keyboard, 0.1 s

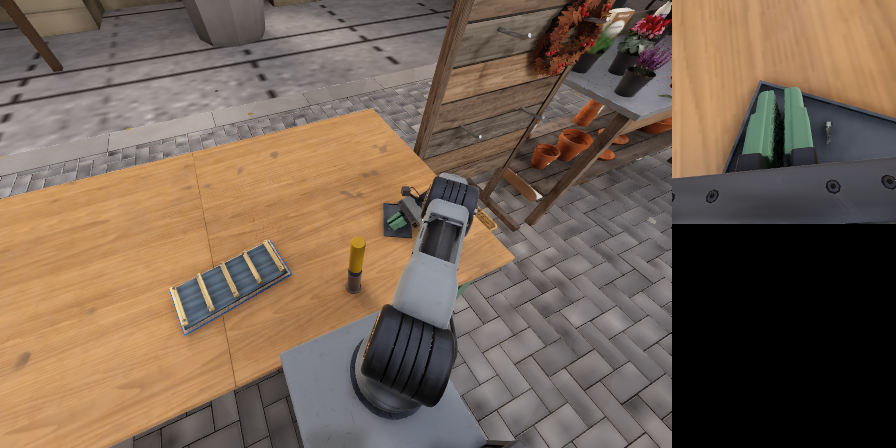R 196 748 572, -80 53 -29, -35 0 94, 6. Base. Camera 774, 0 79 61, 100 0 0

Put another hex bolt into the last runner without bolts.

> r2 x6
